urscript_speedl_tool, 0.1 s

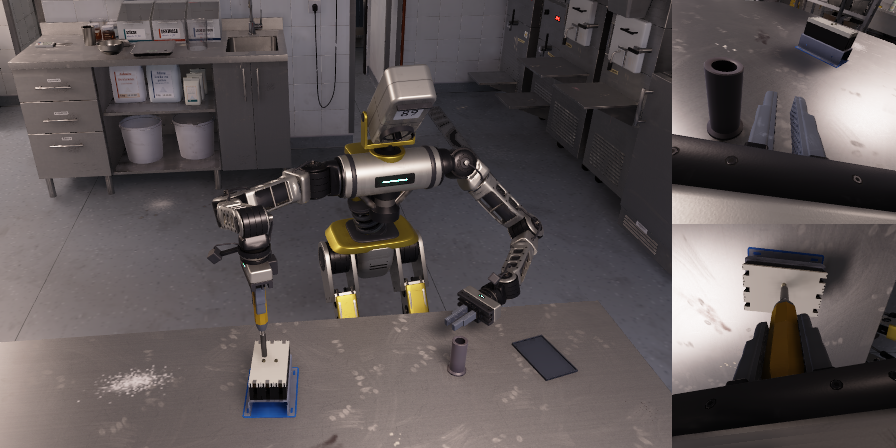R -172 841 1136, 1 100 0, -33 1 94, 28. L 299 1016 1290, -80 15 -59, -59 0 80, 15. Base. Camera 1864, 0 49 87, 100 0 0

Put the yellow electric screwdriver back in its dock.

speedl(in_tool([-0.178, -0.052, -0.111, 0.07, 0.02, -1.19]), a=5) # right
rq_move(255) # right
speedl(in_tool([0.000, 0.000, 0.000, 0.00, 0.00, 0.00]), a=5) # left
rq_move(219) # left
set_base([0.000, 0.000, 0.00])
